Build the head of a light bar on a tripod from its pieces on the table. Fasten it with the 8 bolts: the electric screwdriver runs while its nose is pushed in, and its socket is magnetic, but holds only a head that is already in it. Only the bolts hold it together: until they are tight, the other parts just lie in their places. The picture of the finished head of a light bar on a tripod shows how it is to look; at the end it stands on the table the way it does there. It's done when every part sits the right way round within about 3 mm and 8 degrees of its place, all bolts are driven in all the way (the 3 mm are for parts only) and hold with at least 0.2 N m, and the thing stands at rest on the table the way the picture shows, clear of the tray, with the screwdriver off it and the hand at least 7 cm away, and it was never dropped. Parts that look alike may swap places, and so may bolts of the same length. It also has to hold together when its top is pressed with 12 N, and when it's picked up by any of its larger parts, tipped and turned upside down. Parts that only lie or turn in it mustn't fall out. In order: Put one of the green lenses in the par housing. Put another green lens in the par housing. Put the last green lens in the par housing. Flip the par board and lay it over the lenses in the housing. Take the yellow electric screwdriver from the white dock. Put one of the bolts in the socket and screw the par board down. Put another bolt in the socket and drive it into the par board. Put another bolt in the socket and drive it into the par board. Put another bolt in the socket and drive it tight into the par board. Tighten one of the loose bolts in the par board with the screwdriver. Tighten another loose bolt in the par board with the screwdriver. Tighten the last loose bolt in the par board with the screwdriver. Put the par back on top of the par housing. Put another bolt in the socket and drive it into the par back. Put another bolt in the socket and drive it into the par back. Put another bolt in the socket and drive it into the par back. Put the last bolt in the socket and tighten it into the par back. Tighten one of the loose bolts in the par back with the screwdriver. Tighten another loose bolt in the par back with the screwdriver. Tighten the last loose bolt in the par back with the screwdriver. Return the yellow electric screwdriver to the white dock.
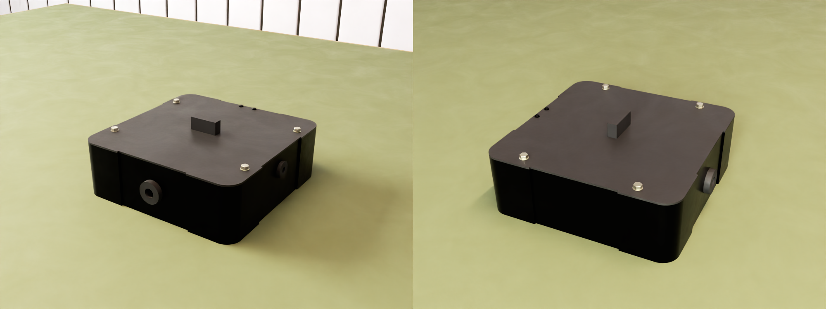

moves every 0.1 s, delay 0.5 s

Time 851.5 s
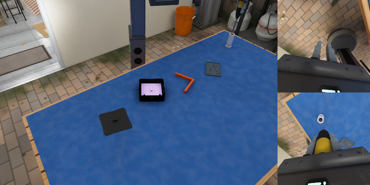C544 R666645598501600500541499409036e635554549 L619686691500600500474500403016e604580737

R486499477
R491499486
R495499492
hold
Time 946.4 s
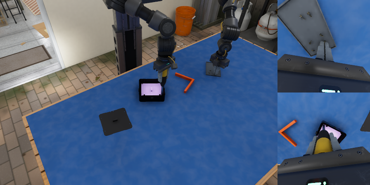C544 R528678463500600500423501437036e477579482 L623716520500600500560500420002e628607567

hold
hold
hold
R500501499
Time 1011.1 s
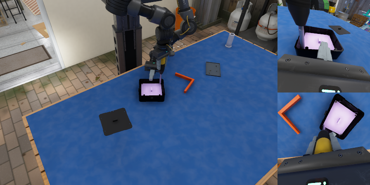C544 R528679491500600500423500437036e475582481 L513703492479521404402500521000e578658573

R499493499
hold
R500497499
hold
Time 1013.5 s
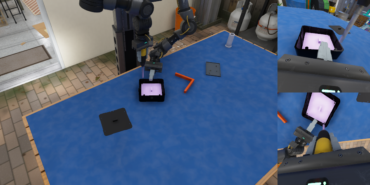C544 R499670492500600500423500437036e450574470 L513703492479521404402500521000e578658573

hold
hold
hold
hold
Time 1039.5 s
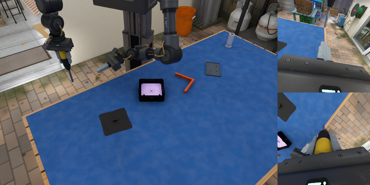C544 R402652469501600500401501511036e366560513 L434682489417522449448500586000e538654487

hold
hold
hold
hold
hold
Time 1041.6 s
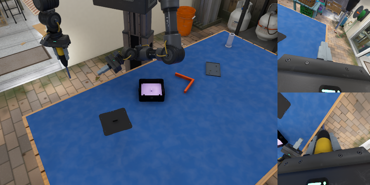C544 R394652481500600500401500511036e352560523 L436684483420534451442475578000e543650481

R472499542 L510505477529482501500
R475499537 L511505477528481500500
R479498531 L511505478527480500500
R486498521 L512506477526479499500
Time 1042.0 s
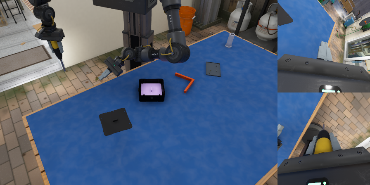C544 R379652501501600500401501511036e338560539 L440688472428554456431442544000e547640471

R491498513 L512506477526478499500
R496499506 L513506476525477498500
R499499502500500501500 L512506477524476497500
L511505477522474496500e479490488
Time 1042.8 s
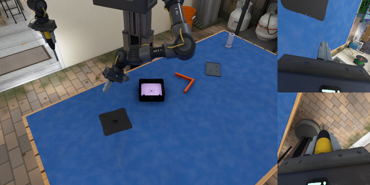C544 R366652520500600500401500511036e327560559 L449692453449580469431441458000e547627460

L511507479516471494510
L511508479515471493500
L511509478514471492507e470488493
L511509478512471491500e469480490
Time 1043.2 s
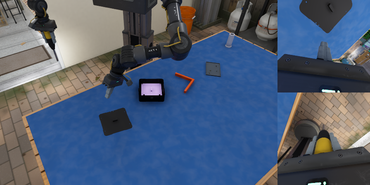C544 R366652520500600500401500511036e327560559 L453694444464591478452462421000e539624456

L512509479510472490505
L510507482508476491500e469484495
Re501497500 L508505486506480493500
L506503489503486495500
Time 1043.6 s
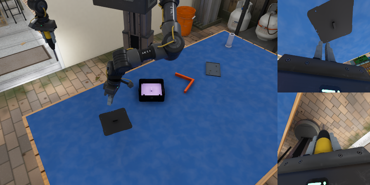C544 R366652520500600500401500511036e327560559 L457697435480597488487486402016e528621454

L504503494502491497500
L502501497501496498500
L501500499500498499505
hold
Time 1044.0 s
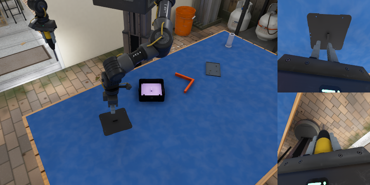C544 R366652520500600500401500511036e327560559 L461701427496600498523499403021e516614452

hold
L500500500500501500497
hold
L500500500500500500500
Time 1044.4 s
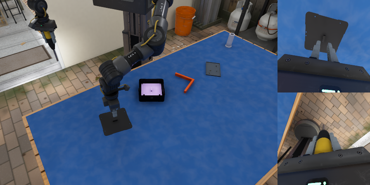C544 R366652520500600500401500511036e327560559 L463702424500600501535501406021e512614452

hold
hold
hold
hold
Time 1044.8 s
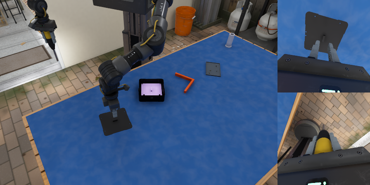C544 R366652520500600500401500511036e327560559 L463702424500600500534500406025e512614452

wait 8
L500501501
L500505500
L500512500
L500519500
L500523501
L500523501
L500519501
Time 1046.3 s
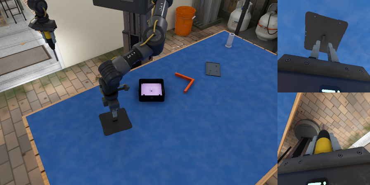C544 R366652520500600500401500511036e327560559 L463702424500600500535500406023e512614452

L500512500
L500507499
L499504500
L499503500
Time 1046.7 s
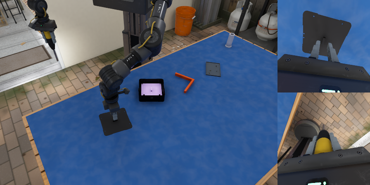C544 R366652520500600500401500511036e327560559 L463711424500600501535500406023e508618455

hold
hold
hold
L501499500500500500476
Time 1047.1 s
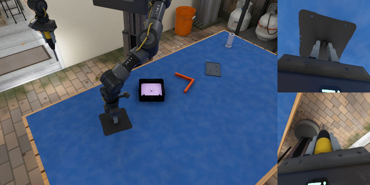C544 R366652520500600500401500511036e327560559 L463715424500600500535500406023e505619457

hold
hold
hold
hold
hold
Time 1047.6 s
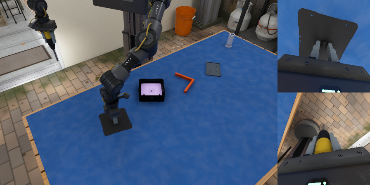C544 R366652520500600500401500511036e327560559 L462716424500600500535500406023e505619457

hold
hold
hold
hold
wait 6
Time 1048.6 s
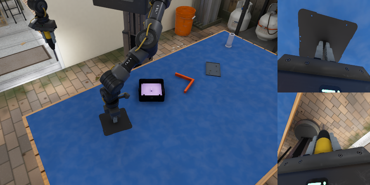C544 R366652520500600500401500511036e327560559 L462716424500600500535500406007e505619457

L500500501
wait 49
L501495500
L501490499
L500485498
L500483500e507490494
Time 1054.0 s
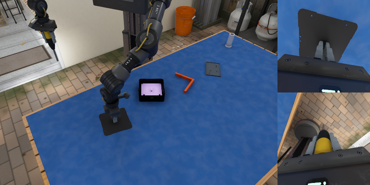C544 R366652520500600500401500511036e327560559 L462716424500600500535500406007e506619457

L500487500
L501494500
hold
hold
hold
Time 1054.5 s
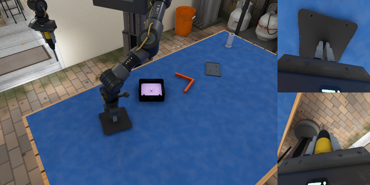C544 R366652520500600500401500511036e327560559 L462711424500600500535500406007e508617455

hold
L501496502500502500500
L502493504500504500500
L505487508499508500500
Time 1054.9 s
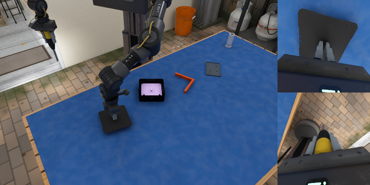C544 R366652520500600500401500511036e327559559 L462710424500600500535500406007e508616454

L508482513500513500500
L513477519500519500500e530487488
L517476524500525500500e532478486
L520479527500528500500e530474486
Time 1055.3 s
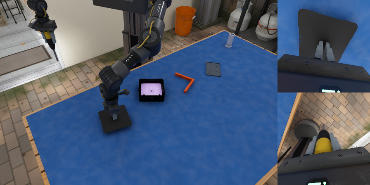C544 R366652520500600500401500511036e327559559 L463708425500600500531500405007e509616454

L520485529501530500500e525472488
L522491531501531500500e522477491
L523496532501532500500
L523498532501532499500
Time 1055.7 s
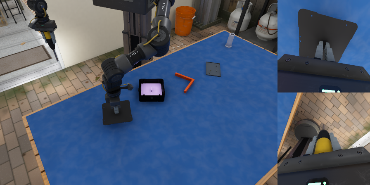C544 R366652520500600500401500511036e327560559 L467701432500600499506499400007e521611449

L522499532501532499500
L521498533500532500500
L522498533500532500500
L522498532500532500500e514497500
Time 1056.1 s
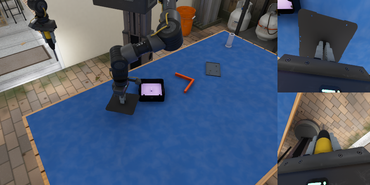C544 R366652520500600500401500511036e327559559 L477696446500600499458499409007e531603446

L522499531500531500500
L521500531501531500500
L520500531501531499500
L518501527500527499500
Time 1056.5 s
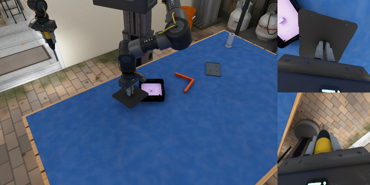C544 R366652520500600500401500511036e327559559 L485696457500600499425499434007e539602446

L515500523500522500500
L511500517500517500500
L507499511500511500500
L504499506500505500500
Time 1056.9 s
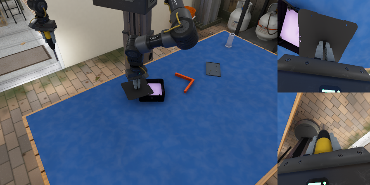C544 R366652520500600500401500511036e327559559 L494696470500600500403500474007e544603447

hold
hold
hold
L500499500500501500500
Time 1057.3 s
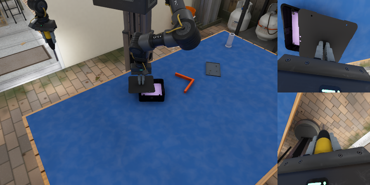C544 R366652520500600500401500511036e327559559 L499696477500600499400500499007e546604448

hold
L500499500500500500500
hold
hold
hold
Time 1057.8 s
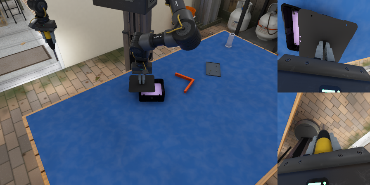C544 R366652520500600500401500511036e327559559 L499696478500600499400500502007e547604448

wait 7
L503500501
L507500501
L513502501
L519504500500500499500
L524506500
L525506499e526497507
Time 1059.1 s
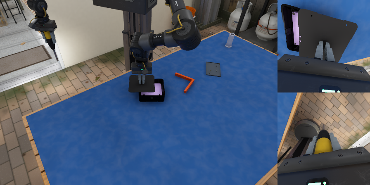C544 R366652520500600500401500511036e327559559 L499697478500600499400500501007e547604448

L521506500
L515506500
L509507501
L503505501
